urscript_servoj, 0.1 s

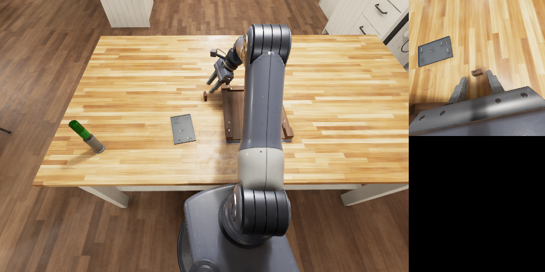R joints 15 64 54 35 75 -118, 638 -32 841, 1 58 -82, 100 -1 0, 46. Torso joints 471. Base. Camera 8 138 1481, 50 -11 -86, -22 -98 0
servoj([0.2698, 1.1250, 0.9385, 0.6071, 1.3081, -2.0675])
rq_move(149)
set_torso([0.471])
set_base([0.000, 0.000, 0.0000])

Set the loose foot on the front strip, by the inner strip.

servoj([0.2616, 1.1357, 0.9418, 0.6115, 1.2931, -2.0696])
rq_move(157)
